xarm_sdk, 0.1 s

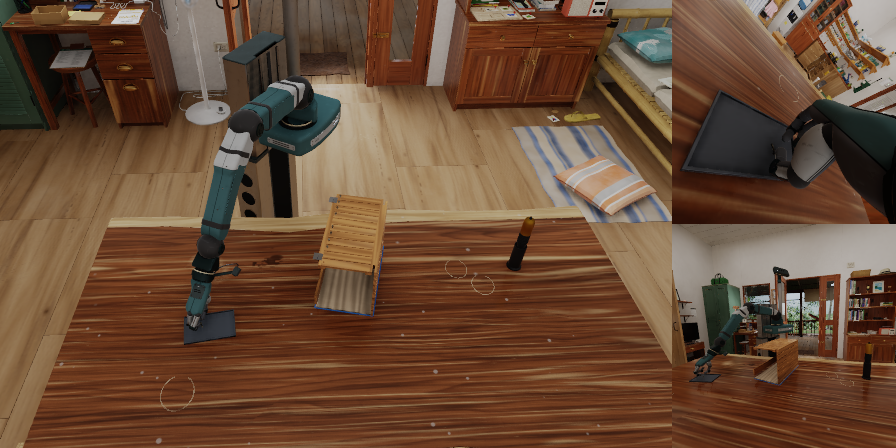R 152 -725 16, -9 -13 -99, 25 -96 11, 5, tips 17 32 106, 18 62 108, 6 43 74. Base. Camera 928 -1337 1282, -34 64 -69, 88 48 1
arm.set_servo_cartesian([152.2, -724.7, 15.9, 173.8, 6.9, 13.8])
arm.set_gripper_position(45)
arm.move_thumb(17.4, 32.4, 106.3)
arm.move_index(17.8, 61.6, 108.0)
arm.move_middle(6.5, 43.4, 74.1)
base.move(0.0, 0.0, 0.0)

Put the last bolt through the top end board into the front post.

arm.set_servo_cartesian([153.4, -724.1, 7.7, 173.8, 6.9, 14.0])
arm.set_gripper_position(47)
arm.move_thumb(17.5, 32.5, 106.4)
arm.move_index(17.9, 61.0, 107.9)
arm.move_middle(6.4, 42.8, 73.6)
